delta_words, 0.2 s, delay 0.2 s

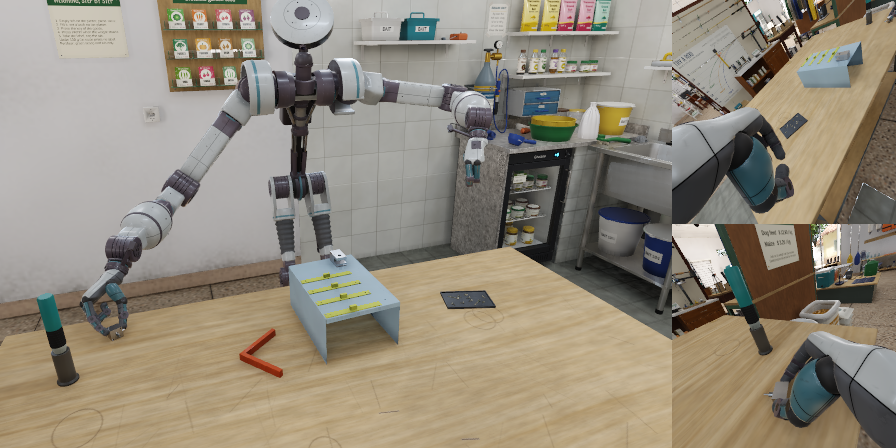R -629 720 1065, 48 71 -52, -75 2 -66, 14, tips 22 33 153, 23 79 155, 9 56 78. L 476 477 1571, 0 100 0, 18 0 98, 1, tips 24 -43 133, 27 -74 135, 9 -54 92. Base. Camera 752, 0 37 93, 100 1 0

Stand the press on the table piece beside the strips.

R right 3 up 20 away 1 ccw 1 tipleft 1 close 14t502520494i503480494m500500500 L right 0 open 1t500500500i499500500m500500500 B500500500
